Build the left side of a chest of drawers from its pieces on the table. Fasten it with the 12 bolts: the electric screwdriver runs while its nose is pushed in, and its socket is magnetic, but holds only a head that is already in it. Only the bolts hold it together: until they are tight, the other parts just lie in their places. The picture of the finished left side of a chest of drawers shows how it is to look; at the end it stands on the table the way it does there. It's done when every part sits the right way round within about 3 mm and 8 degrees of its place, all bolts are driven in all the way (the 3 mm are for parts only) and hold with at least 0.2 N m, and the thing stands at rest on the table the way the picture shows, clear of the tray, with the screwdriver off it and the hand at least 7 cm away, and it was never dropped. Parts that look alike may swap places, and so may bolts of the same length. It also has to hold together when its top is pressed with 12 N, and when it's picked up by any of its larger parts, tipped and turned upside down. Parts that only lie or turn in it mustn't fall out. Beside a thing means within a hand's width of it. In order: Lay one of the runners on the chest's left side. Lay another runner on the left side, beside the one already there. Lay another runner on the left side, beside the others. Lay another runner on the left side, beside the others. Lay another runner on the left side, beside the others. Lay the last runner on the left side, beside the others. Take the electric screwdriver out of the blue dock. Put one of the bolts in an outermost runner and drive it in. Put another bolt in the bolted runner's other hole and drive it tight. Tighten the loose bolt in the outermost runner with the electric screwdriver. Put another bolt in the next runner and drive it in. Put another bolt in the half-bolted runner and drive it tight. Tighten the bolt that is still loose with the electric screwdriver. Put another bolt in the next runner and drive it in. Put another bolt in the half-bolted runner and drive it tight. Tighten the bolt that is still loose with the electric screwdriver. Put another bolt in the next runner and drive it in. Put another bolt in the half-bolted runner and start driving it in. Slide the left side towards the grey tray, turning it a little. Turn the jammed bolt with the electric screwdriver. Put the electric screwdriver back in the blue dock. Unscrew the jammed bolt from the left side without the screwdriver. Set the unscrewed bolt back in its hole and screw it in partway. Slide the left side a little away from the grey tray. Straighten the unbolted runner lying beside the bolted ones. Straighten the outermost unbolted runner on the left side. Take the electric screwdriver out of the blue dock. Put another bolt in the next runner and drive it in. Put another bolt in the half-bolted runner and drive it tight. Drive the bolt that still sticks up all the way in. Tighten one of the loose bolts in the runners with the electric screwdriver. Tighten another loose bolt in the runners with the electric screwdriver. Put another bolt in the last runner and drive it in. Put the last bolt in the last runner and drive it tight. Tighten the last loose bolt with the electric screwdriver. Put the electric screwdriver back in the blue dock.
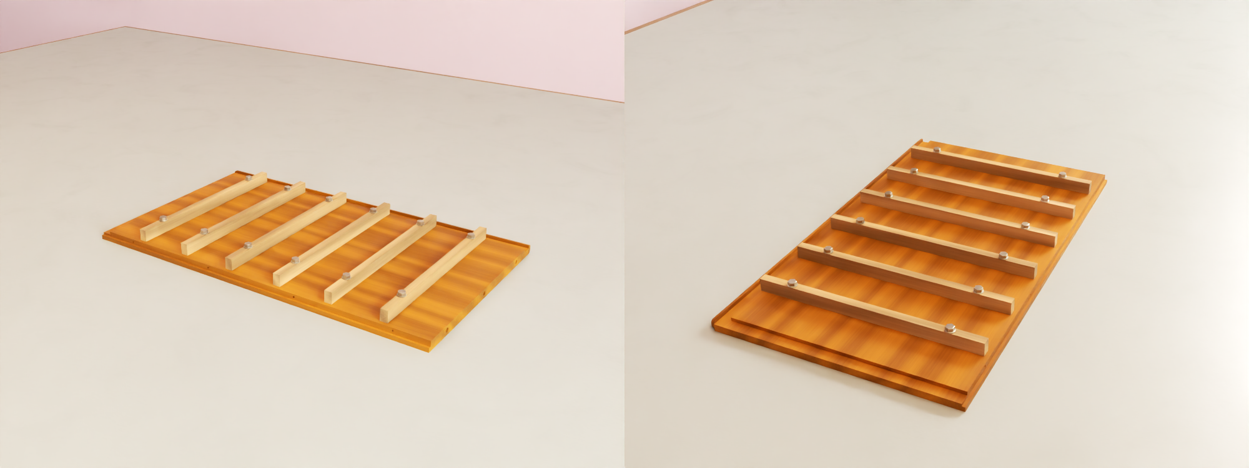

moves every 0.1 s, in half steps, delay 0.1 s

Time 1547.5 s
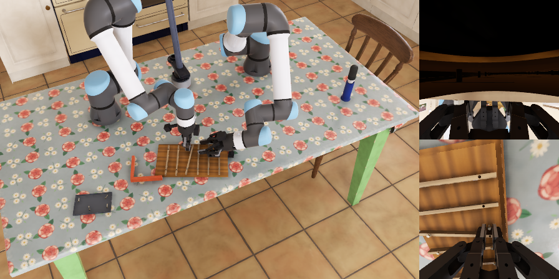C547 R471839555501600499515500599011 L485837553408537513486499401051

hold
hold
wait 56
R500498500500506500500
R500498500500520500500
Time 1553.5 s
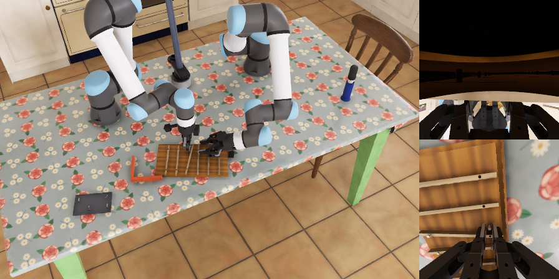C547 R471839555500600499515500599011 L485837553408537513486499401051

R500500500498530499500
R500500500500534500500
R500500500500534500500
R500500500500534500500
